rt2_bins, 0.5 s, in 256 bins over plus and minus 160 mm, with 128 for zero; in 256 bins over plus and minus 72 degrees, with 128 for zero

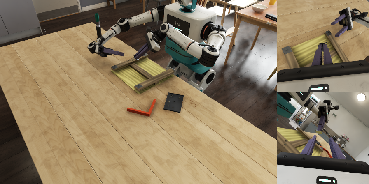R 513 -147 143, -30 94 15, 82 17 54, 52. L 454 -30 156, 47 -47 -75, -37 -87 32, 6. Base. Camera 1138 889 839, -46 -61 -65, -80 60 -1

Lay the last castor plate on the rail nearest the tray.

0 128 128 128 128 128 128 152 75 182 102 171 141 76 255 128 128 128
